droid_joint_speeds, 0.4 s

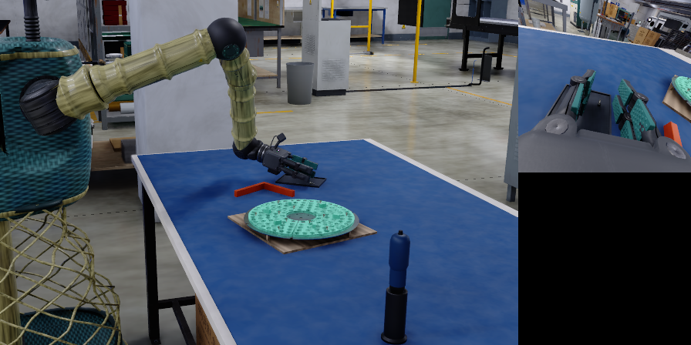R joints 115 15 31 106 -136 -89 -34, 854 -230 45, 71 -65 -27, -67 -74 0, 42. Torso joints 513. Base. Camera -30 -2162 646, 33 90 -27, 94 -35 0

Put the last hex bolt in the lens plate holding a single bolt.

[-0.05, -0.01, 0.04, -0.07, 0.08, -0.06, -0.01, 0.97, 0.003, 0.000, 0.000, 0.000]
